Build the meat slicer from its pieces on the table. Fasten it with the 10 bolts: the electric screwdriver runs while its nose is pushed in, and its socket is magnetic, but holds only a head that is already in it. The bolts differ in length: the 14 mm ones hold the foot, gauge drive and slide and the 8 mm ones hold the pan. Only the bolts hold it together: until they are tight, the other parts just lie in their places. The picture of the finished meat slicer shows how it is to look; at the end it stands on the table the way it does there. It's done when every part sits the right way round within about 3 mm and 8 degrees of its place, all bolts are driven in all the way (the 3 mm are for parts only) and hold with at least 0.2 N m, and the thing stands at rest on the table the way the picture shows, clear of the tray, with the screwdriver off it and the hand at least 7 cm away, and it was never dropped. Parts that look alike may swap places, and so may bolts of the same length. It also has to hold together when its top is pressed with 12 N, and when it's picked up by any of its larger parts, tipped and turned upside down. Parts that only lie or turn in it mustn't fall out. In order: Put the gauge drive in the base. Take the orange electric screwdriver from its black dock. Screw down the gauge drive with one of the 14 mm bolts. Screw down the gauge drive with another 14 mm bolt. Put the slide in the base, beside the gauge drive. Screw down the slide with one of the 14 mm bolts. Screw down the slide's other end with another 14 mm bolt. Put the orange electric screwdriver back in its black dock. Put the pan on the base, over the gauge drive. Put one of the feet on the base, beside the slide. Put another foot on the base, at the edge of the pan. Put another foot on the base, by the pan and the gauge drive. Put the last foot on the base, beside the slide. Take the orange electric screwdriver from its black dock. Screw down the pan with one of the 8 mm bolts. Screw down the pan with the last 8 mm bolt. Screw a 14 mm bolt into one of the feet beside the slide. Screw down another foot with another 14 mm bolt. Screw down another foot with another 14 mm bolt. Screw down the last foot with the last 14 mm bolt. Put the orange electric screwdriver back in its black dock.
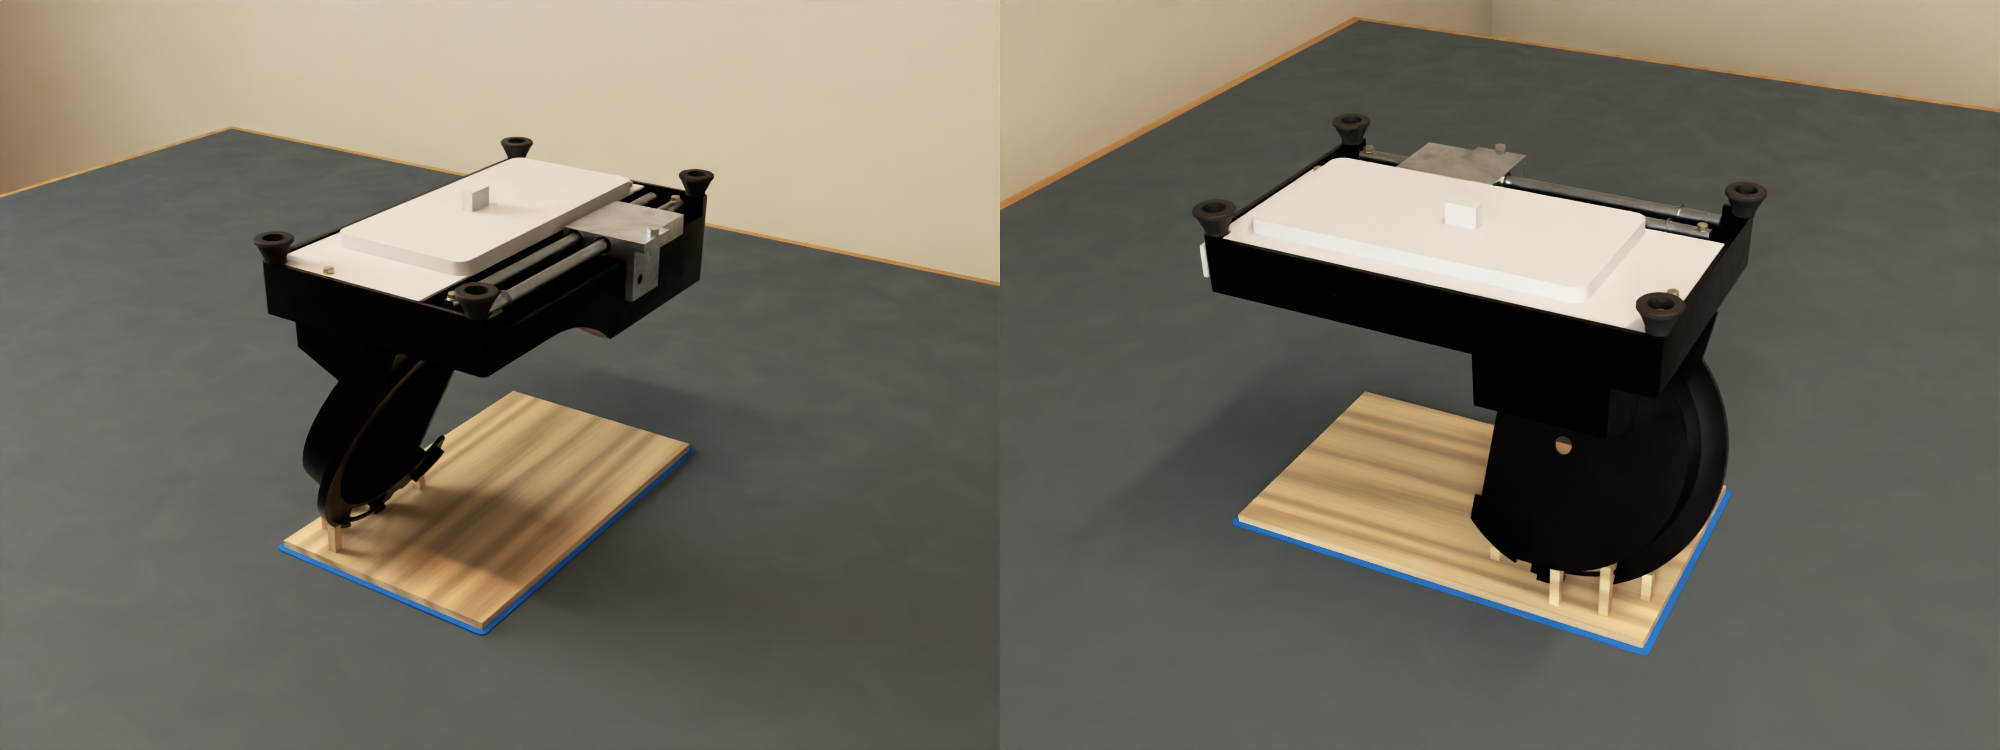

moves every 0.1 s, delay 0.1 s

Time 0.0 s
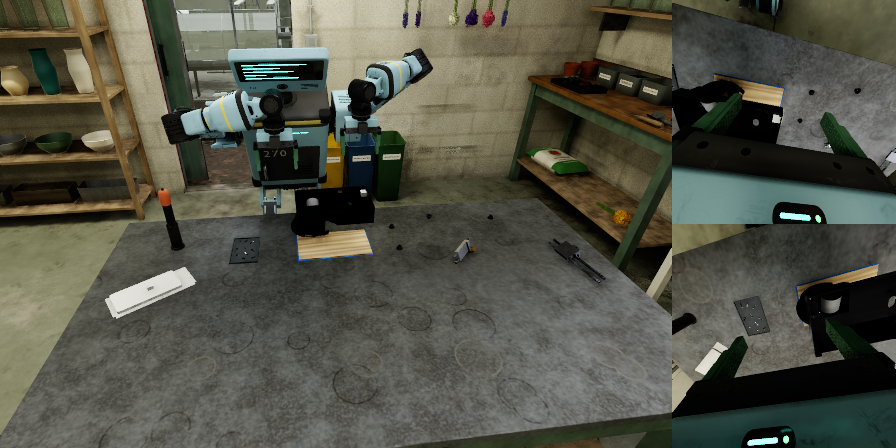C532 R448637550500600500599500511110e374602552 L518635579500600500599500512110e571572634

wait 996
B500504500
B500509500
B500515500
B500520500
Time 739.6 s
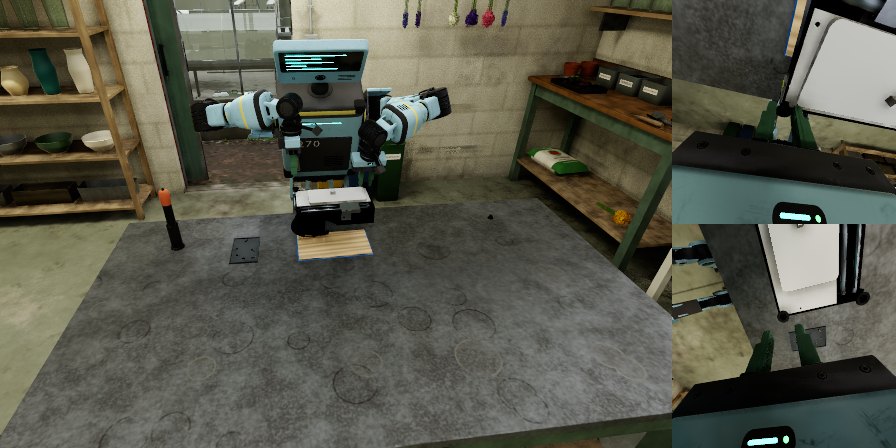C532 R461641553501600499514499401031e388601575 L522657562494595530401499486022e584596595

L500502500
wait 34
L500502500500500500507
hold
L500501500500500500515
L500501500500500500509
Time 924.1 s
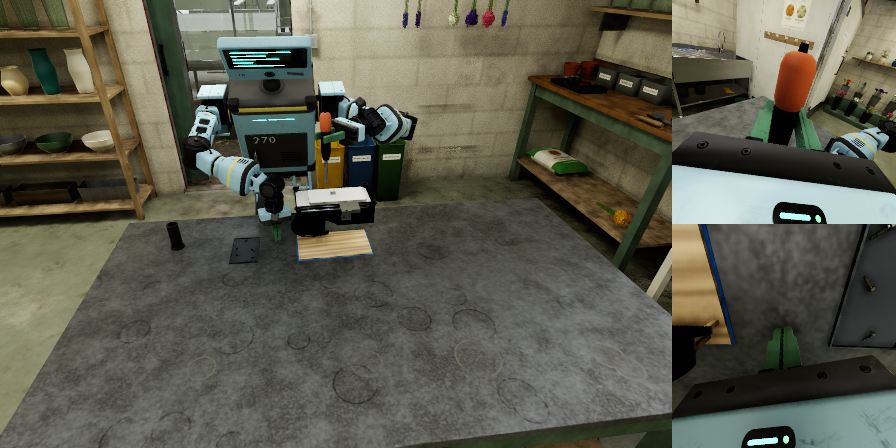C532 R442708549500600500407500463002e373633576 L485601525425500433433499575029e562626625

R500491500500498498500 L482503503500505500500
R499486499499496496500e490490498 L473505503500507500500
R498482497499493491500 L464506504499509500500
R496479494498488486500 L458507506499510500500
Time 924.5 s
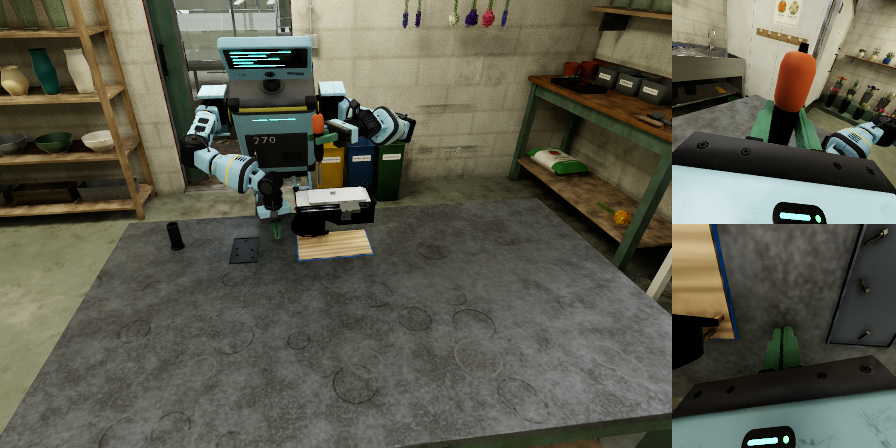C532 R442704548503600500408502461002e371631576 L477603526421500438438500579029e560628622

R495476492496483481500 L454508507500511500500
R494474492494480477500 L454508507500512500500e479508479
R494474492492479475500 L454508508500512500500
R493474491490480474500 L453508508500511500500
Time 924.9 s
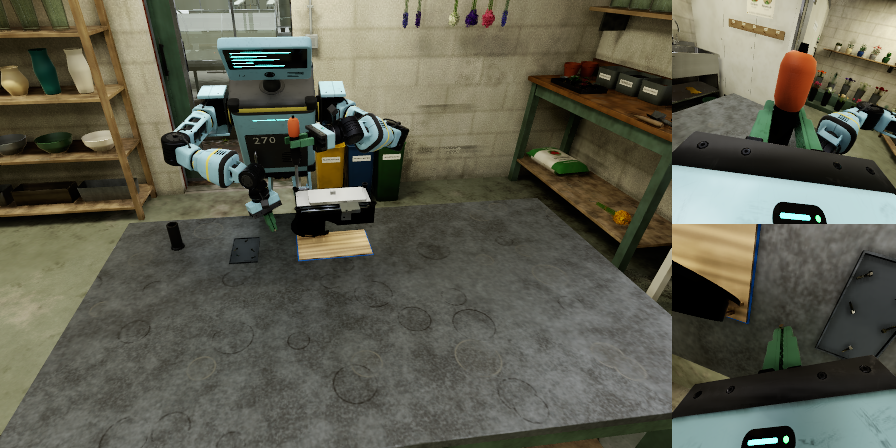C532 R440693545530595497424522439002e354630577 L458606529412500453453500588029e551632613

R493474491488481475500 L455508508500511501500
R493473491486482475500 L456509507500511501500
R493472491484483475500 L460508505500510500500
R493472492483484475500 L465506504500509500500
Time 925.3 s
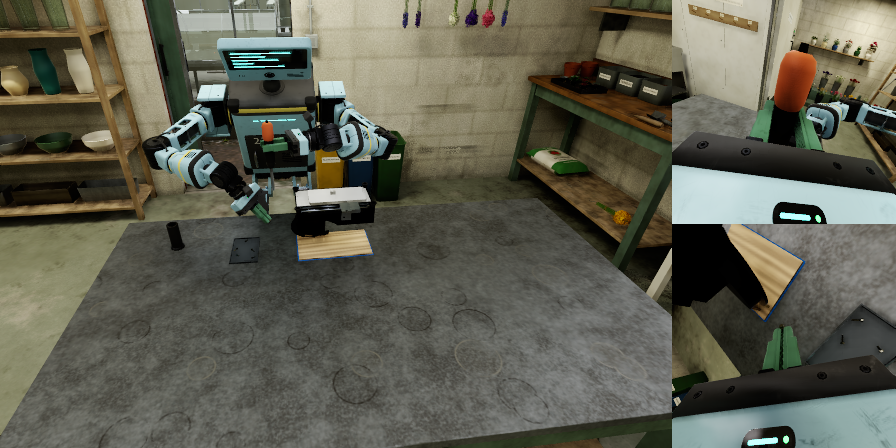C532 R437681541564576495457532416002e336637584 L438610532405500468468500595029e539637604

R492472493481486475500 L475504504500507500500
R492472492480489475500 L485503503500504500500
R493473493482491478500 L493501502
R494475494486493483500 L497500501
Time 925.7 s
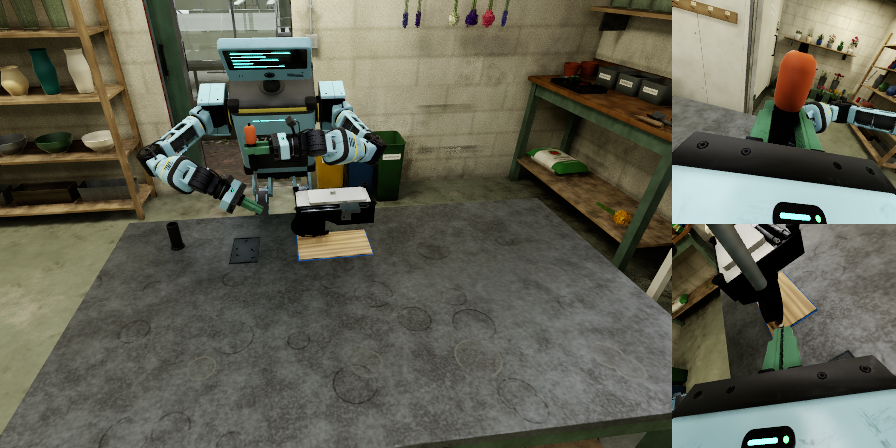C532 R433669538589546494485515402002e326648592 L426613534402500479479500598029e529639599

R496478496490496488500
R498482498494498493500
R500488500
R500493500500499499500
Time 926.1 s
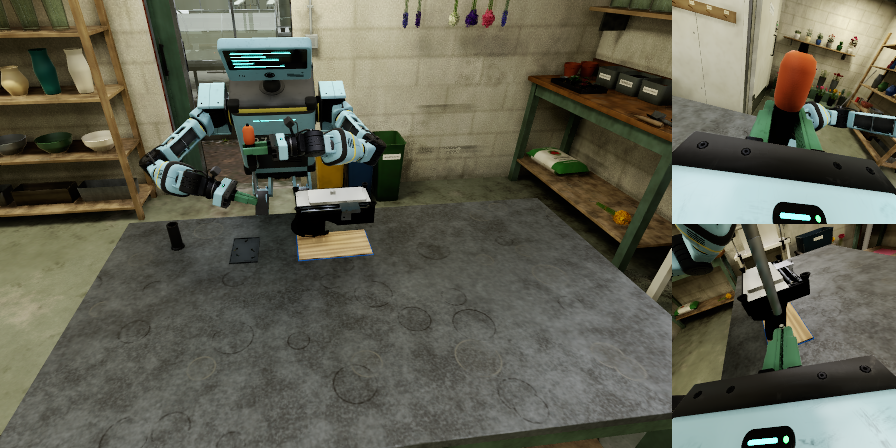C532 R431658536596527494494500400002e326653595 L425613534402500479479500598029e529639599

R500497500
R500499500
hold
hold
hold
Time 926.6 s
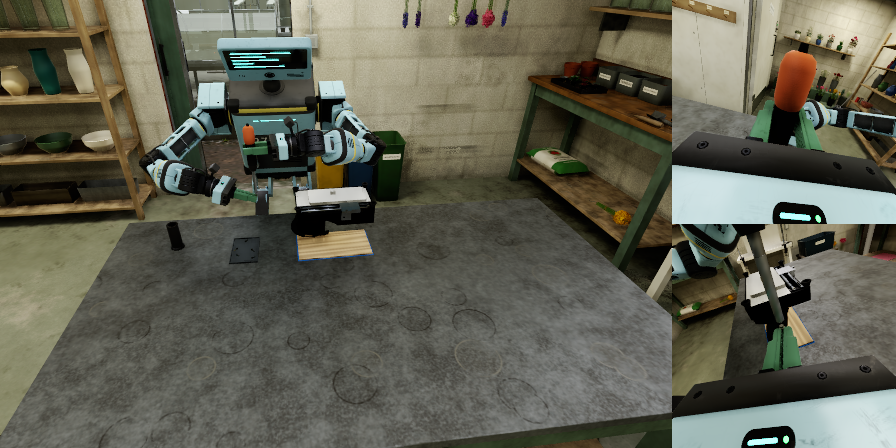C532 R431657536596526495494501400002e326653594 L425613534402500479479500598029e529639599

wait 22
R500498501
R501496501500500499500
R501495500
R500495500500500499500
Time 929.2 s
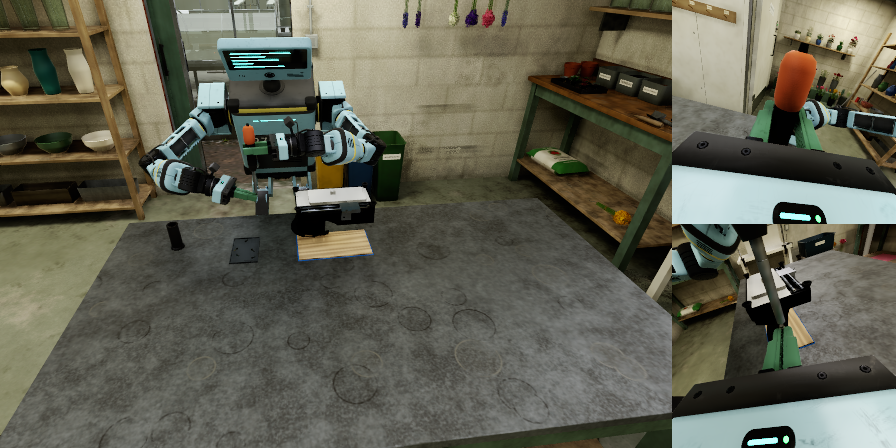C532 R431656536596526495494501400002e326653594 L425613534402500479479500598029e529639599

R500496500
R500498500
R500498500
hold
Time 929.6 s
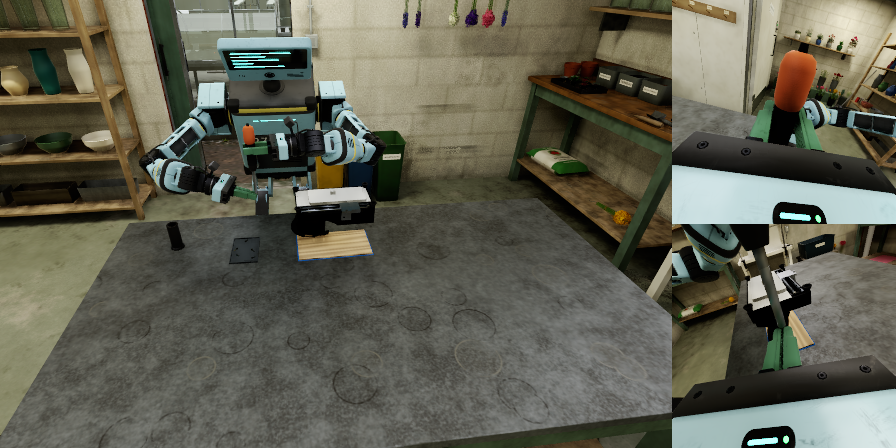C532 R431655536597525495494501400002e326653594 L425613534402500479479500598029e529639599

L500500500500501500500
hold
L500500500
hold
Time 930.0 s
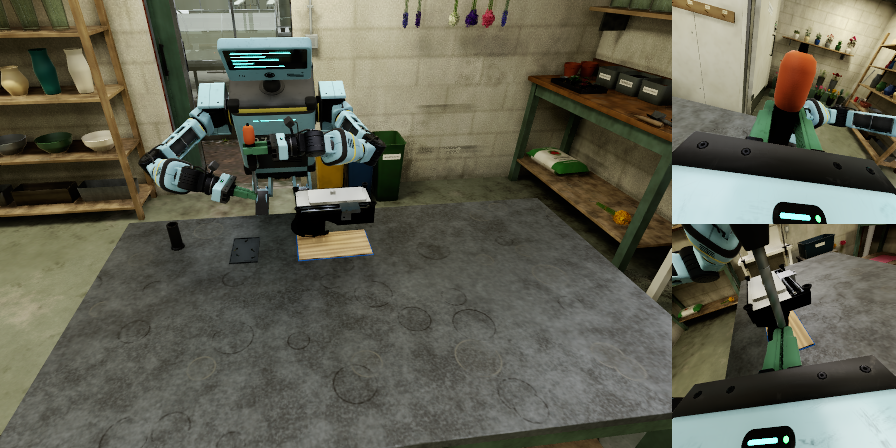C532 R431654536597525495494501400002e326653594 L425613534402500480480500598029e528639599

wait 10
R500499501500500499500
hold
hold
hold
R500500500
R500501500500500500500
hold
hold
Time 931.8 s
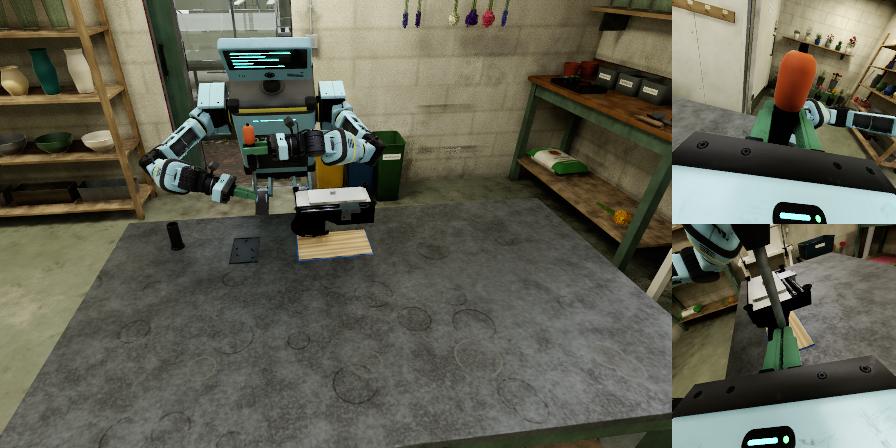C532 R431655536597525495494501400002e326653594 L425613534402500480480500598029e528639599

R499500500
R499499500
hold
R500499500
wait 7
